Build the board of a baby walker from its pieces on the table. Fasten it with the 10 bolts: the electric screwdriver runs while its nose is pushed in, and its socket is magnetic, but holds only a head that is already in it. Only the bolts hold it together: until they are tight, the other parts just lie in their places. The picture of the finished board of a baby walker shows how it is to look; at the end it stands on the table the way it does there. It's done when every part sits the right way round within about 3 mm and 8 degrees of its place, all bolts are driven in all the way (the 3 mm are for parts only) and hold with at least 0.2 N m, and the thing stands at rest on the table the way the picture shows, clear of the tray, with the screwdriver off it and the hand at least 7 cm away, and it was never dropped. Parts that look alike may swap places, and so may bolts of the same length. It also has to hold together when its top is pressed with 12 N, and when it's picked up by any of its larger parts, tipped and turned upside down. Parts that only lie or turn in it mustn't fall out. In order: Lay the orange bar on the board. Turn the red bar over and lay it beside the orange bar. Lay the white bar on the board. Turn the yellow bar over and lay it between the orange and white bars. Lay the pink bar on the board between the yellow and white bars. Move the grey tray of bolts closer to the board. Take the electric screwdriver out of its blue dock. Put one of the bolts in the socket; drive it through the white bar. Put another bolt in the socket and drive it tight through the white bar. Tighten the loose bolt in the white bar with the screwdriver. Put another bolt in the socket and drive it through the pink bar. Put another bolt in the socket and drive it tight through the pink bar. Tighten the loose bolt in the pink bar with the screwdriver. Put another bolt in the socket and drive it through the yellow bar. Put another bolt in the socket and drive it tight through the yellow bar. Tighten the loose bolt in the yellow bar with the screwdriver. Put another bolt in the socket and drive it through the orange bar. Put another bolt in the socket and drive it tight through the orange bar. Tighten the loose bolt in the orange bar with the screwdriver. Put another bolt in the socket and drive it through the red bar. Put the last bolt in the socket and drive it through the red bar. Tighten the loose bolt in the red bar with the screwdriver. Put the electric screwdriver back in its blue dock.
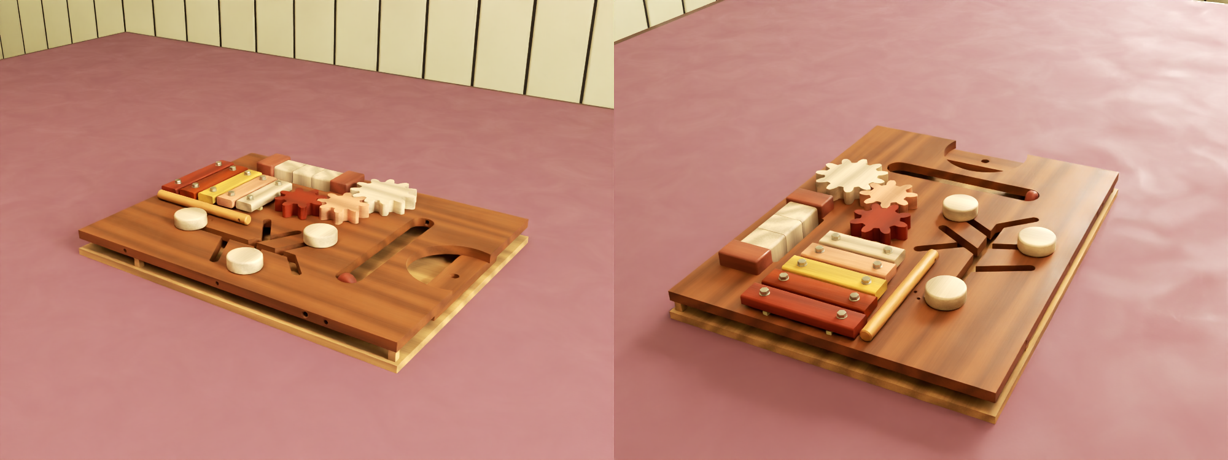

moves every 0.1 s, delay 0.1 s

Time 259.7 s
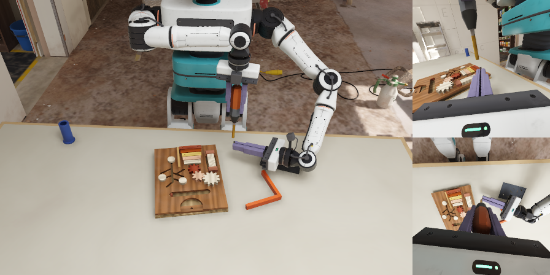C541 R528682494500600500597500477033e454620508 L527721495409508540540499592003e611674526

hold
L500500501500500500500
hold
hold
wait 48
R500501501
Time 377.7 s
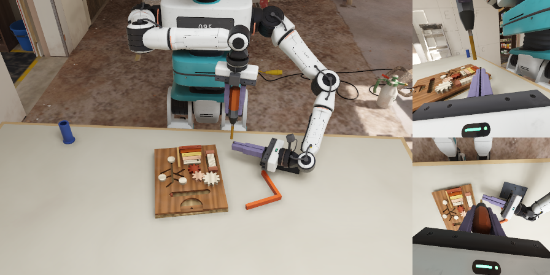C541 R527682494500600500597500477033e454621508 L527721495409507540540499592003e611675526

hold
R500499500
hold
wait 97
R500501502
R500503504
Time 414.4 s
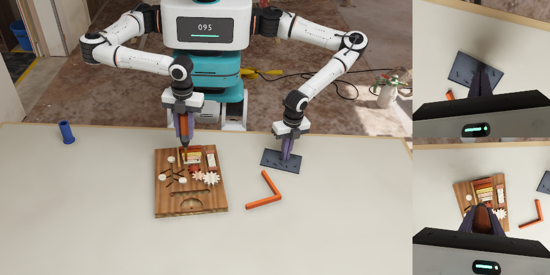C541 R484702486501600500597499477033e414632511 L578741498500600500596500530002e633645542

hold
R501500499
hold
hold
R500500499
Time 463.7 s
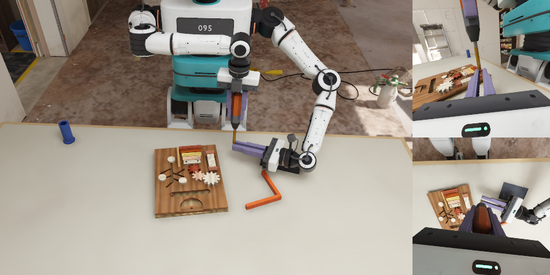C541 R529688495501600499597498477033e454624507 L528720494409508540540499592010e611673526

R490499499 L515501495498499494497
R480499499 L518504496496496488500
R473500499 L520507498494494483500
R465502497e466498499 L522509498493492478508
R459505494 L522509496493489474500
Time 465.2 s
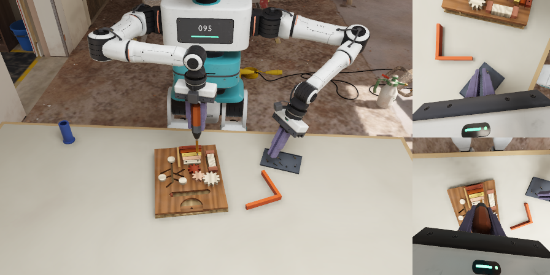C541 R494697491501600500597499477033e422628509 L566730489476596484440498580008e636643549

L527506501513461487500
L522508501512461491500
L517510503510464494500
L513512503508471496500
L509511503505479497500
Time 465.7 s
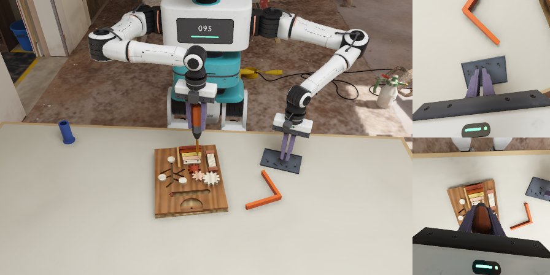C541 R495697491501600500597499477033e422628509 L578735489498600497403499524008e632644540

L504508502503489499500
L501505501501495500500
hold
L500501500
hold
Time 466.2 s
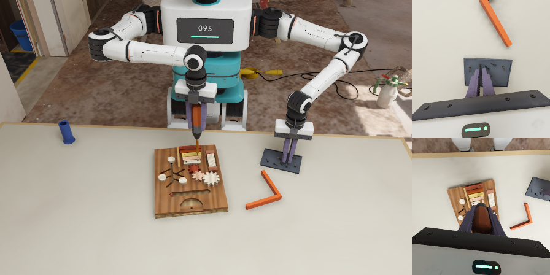C541 R495697491501600500597499477033e422629509 L579738490499600499401499513008e632645539

hold
hold
hold
hold
hold
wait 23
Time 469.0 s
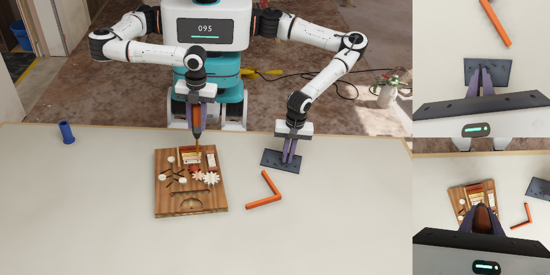C541 R495697491501600500597499477033e422629509 L579738490499600499401499513008e632645539

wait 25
R500499500 L501501499
R501501501 L501503497
R501503502 L501505496
R501505502 L500506497
R500504501 L500505498
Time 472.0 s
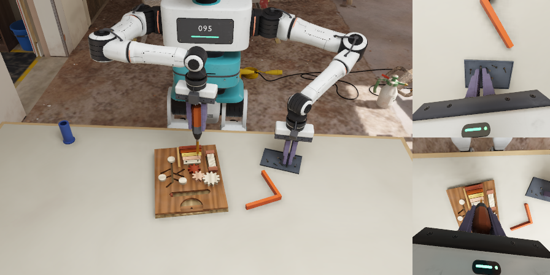C541 R495699491501600500597499477033e422629508 L579740489499600500401499513008e631645538

R499503500 L500504499
R499501500 L500504500
R500500502 L500503500
R501499501
R502499499 L500501500
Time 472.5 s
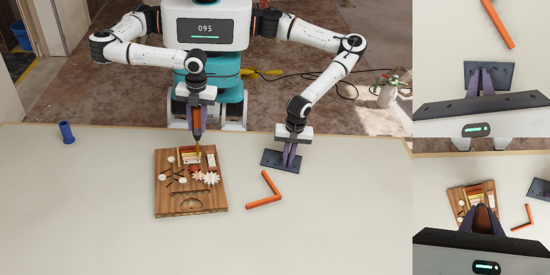C541 R495700492501600500597499477033e422630508 L579741488499600499401499513008e630646538

R501499498
R499499499
R499499500
R500499501
R501500501
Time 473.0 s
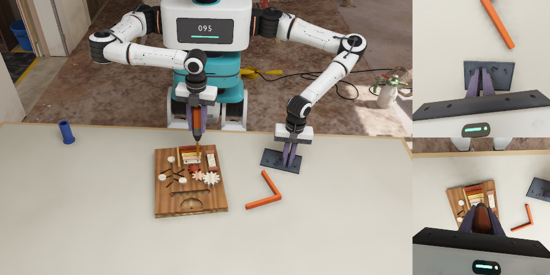C541 R495700492501600500597499477033e422630508 L579741488499600499401499513008e630646538

R501500500
R501500499
hold
R500499499
hold
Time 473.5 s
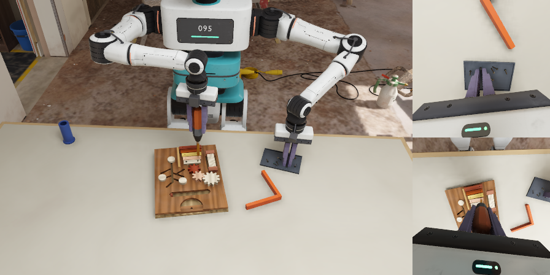C541 R495701491501600500597499477033e422630508 L579741488499600499401499513008e630646538

hold
hold
hold
hold
hold
hold
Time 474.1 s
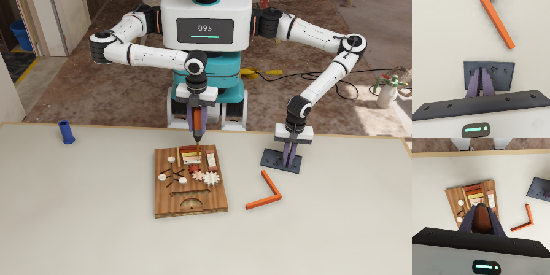C541 R495701491501600500597499477033e422630508 L579741488499600499401499513008e630646538

hold
hold
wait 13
R500499500 L500501500500500500497
R500500500
R500501500
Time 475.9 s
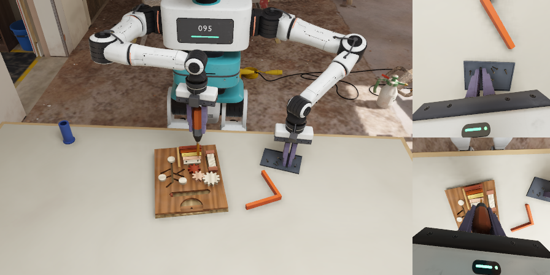C541 R495701491501600500597499477033e422631508 L579741488499600500401500513008e630646538

R500502500
R500502500
R499502499
hold
R499500501
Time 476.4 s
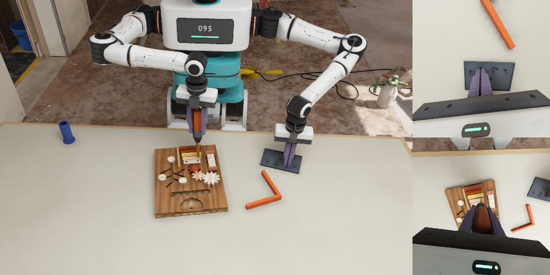C541 R495702491501600500597499477033e422631508 L579741488499600500401500513003e630646538

R499500502
R501500503
R502500501
R503500499
R501500498
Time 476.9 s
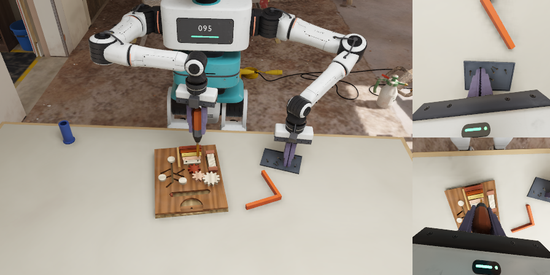C541 R495702492500600500597500477033e423631508 L579741488499600499401500513003e630646537

R499500499
R498500500
R498500500
R499500501
R501500501
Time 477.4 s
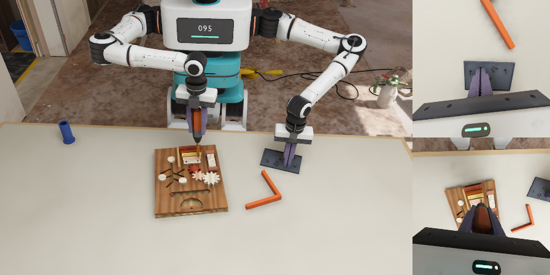C541 R495702491501600500597499477033e422631508 L579741488499600499401500513003e630646538

R502500500
R502500499
R500500499
hold
R499500500
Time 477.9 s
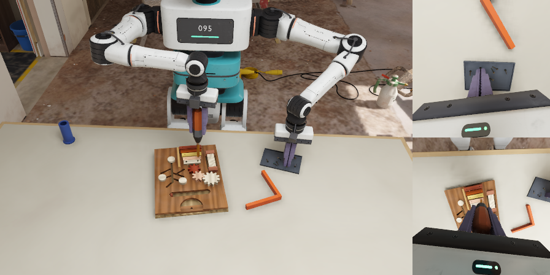C541 R495702491501600500597499477033e422631508 L579741488499600499401500513003e630646538

hold
hold
hold
R499501500
hold
hold
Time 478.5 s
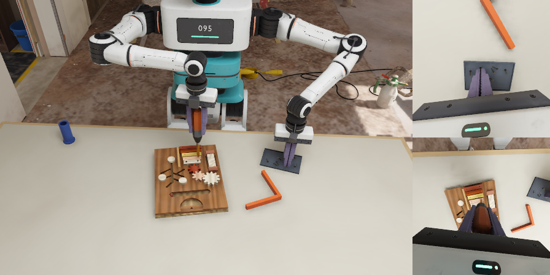C541 R495702491501600500597499477033e422631508 L579741488499600499401500513003e630646538

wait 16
R500500499
hold
R500500499
R501500500
R501500501
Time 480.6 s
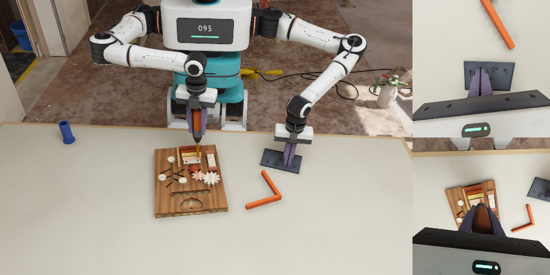C541 R495702491501600500597499477033e422631508 L579741488500600499401500513003e630646538

R500500502
R498500501
R497500499
R499500498
R501500498
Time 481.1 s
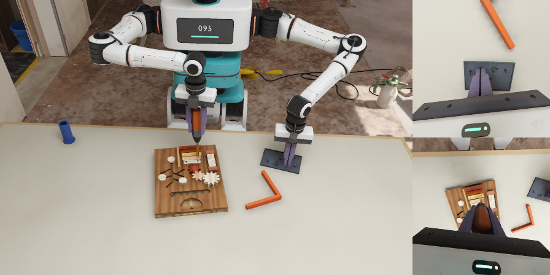C541 R495702491501600500597499477033e421631508 L579741488500600499401500513003e630646538

R502500500
R502500501
R500500501
R499500501
hold
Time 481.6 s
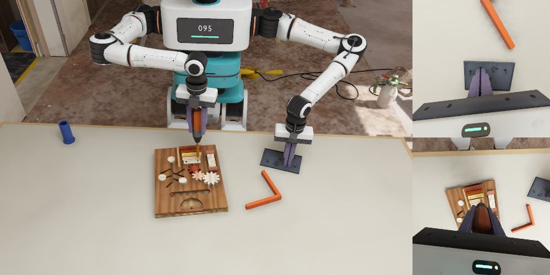C541 R495702492501600500597499477033e422631508 L579741488499600499401500513003e630646538

R499500499
R500500499
R501500499
hold
R501500500
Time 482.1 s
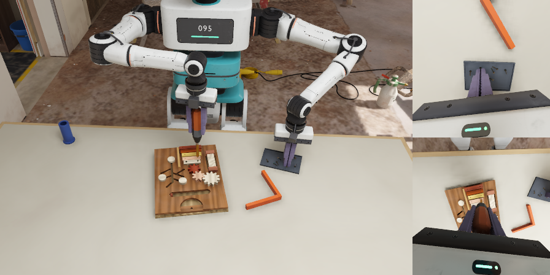C541 R495702491500600500597500477033e422631508 L579741488499600499401500513003e630646538

hold
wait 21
R500500499
R499500499
R499500501
R499500503
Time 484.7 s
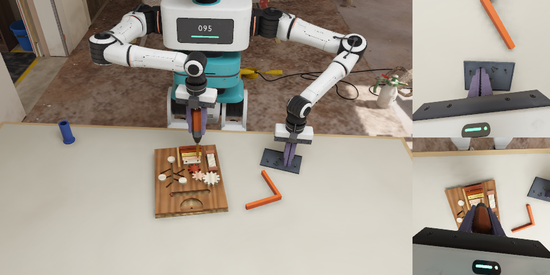C541 R495702491501600500597499477033e421631508 L579741488499600499401500513003e630646538

R500500503
R502499501
R502499499
R501499498
R499499498
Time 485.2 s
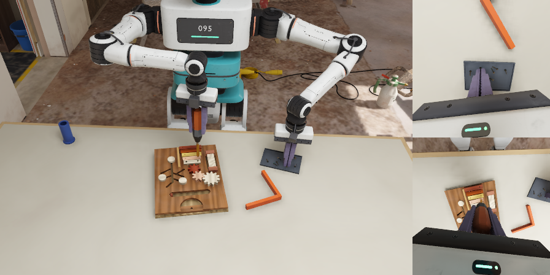C541 R495702492500600500597500477033e422631508 L579741488499600500401500513003e630646538

R498499500
hold
R500499501
R501499500
R501499499
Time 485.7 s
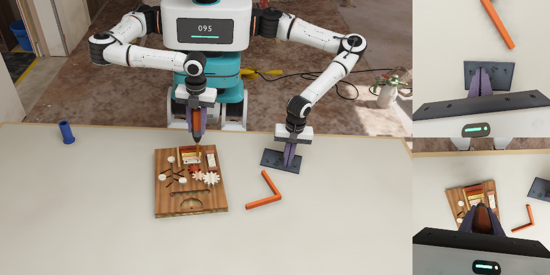C541 R495702492501600500597499477033e421631508 L579741488500600500401500513003e630646538

hold
hold
R500500501
R500499501499500500500
hold
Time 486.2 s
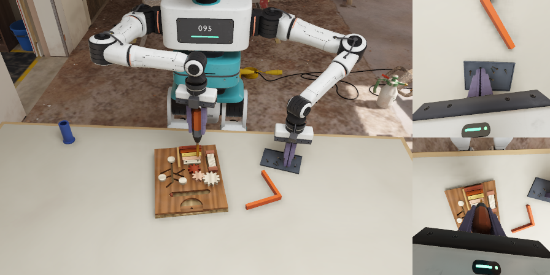C541 R495702492501600500597499477033e422631508 L579741488499600499401500513003e630646538

hold
hold
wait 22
R501500500 L500499500
L500496501500501500500
R500502499 L497491500498506500500
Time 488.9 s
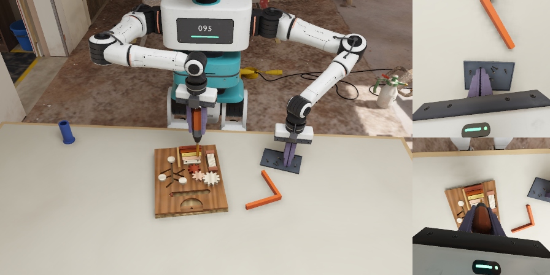C541 R495702492500600500597500477033e422631508 L579741489500600500401500514003e631646538

R500503499 L493486499497513501500
R500504499 L488484498494522503500e504492506
Re500499500 L483485498492531504500
L479487499490537507500
L476488499488539510500
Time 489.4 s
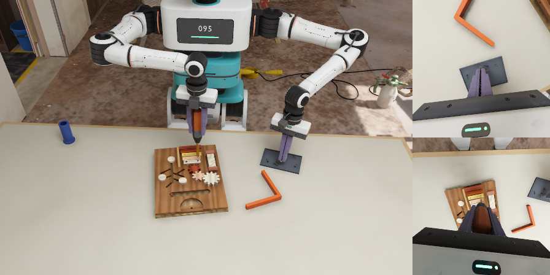C541 R495702492500600500597500477033e422631508 L571733488490599489418498557003e633642542

R500504499 L473491500487539514500
L470492501488539517500
L469494503490536519500
L470495503492531521500
L472496503495528522500
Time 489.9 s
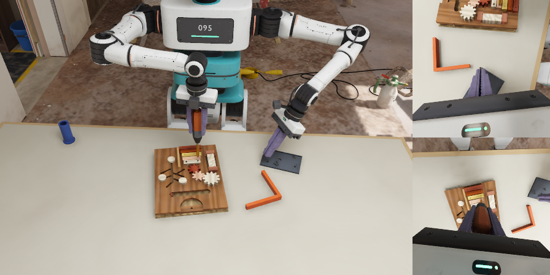C541 R495703492500600500597500477033e422631508 L555728490451586489474497596003e636643549

L472496504497527524500
L471495504498526525500e490523482
R500503499 L469494505500523527500
R500504499 L468493507503521529500
L470491506505518530500
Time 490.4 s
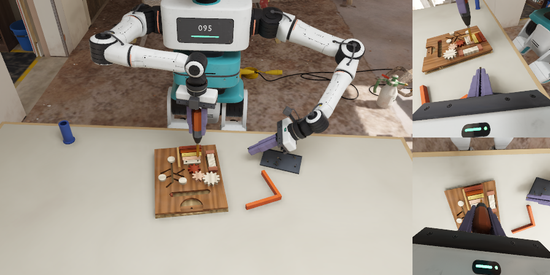C541 R495703492500600500597500478033e422631508 L539725493418553519521497598003e629656538

L473491505506514529500
L477492504507510526500
R500504499 L481493503507507521500
L486495501505504515500
L492497500503502509500
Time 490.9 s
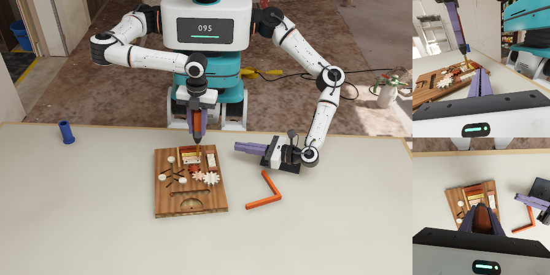C541 R495703492500600500597500478033e422632508 L528721495408511539539499592003e613674527

L497499500
L499500501501500501500
hold
hold
hold
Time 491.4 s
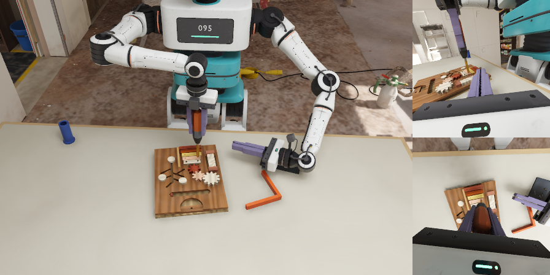C541 R495703492500600500597500478033e422632508 L527721495408506540540499592003e611675527

hold
hold
hold
hold
hold
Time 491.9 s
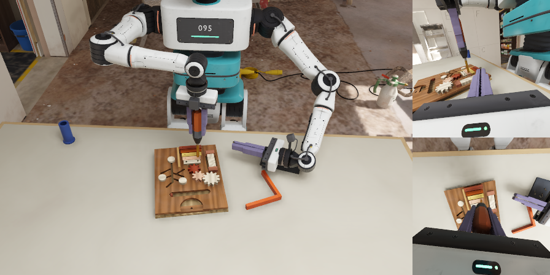C541 R495703492500600500597500478033e422632508 L527721495408507540540499592003e611675527

hold
hold
R501502499
R501500499
R500499499
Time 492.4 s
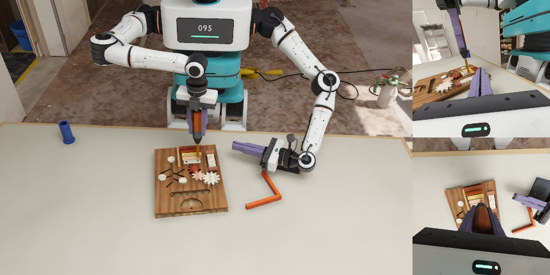C541 R495703492500600500597500478033e423631508 L527721495408507540540499592003e611675527

R500499499
R500499499
R501498500
hold
hold
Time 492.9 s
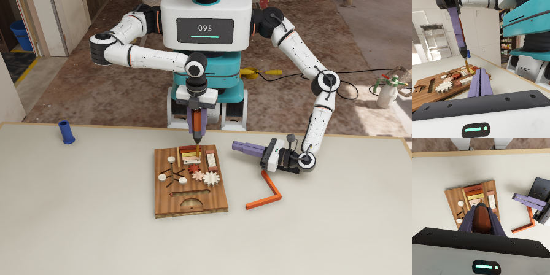C541 R495703492500600500597500477033e422631508 L527721495408507540540499592003e611675527

R500498499
hold
hold
hold
hold
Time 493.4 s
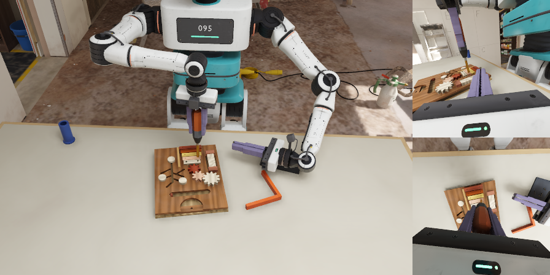C541 R495703492500600500597500477033e422631508 L527721495408507540540499592003e611675527

hold
hold
hold
hold
hold
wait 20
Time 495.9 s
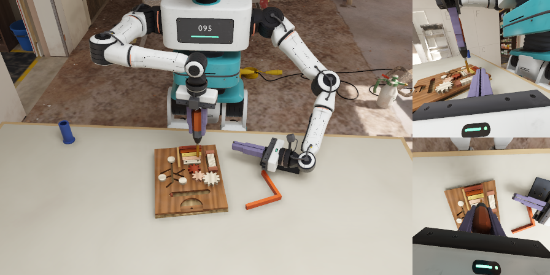C541 R495703492500600500597500477033e422631508 L527721495408507540540499592003e611675527

hold
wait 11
R500499499
hold
R500499499499499500500
R500500499499498500500
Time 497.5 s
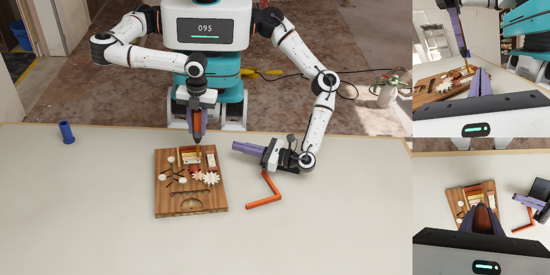C541 R495703492500600501597500478033e422631508 L527721495408507540540499592003e611675527

R500500500499498500500
R500499500499498500500
R500497500499498500500
R500496499499498500500
R500494499 L500500500
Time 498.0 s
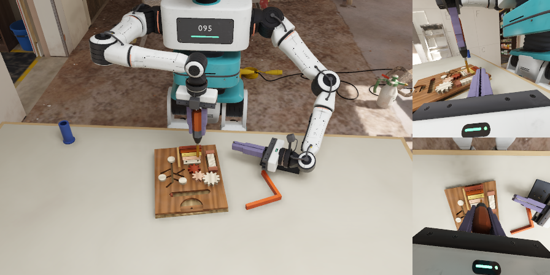C541 R495703492500600500598500481033e422631508 L527721495408507540540499592003e611675527

hold
R500497501
hold
hold
hold
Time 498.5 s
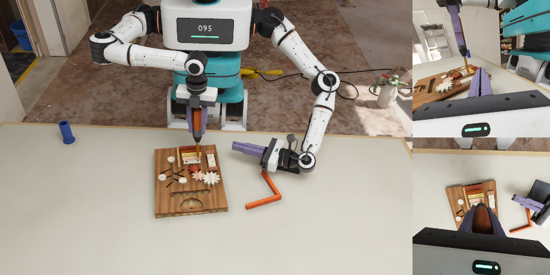C541 R495702492500600500598500482033e422631508 L527721495408507540540499592003e611675527

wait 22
R500497500
R500495500
R502491500
R505486500
R511481501500501500500
R519477501
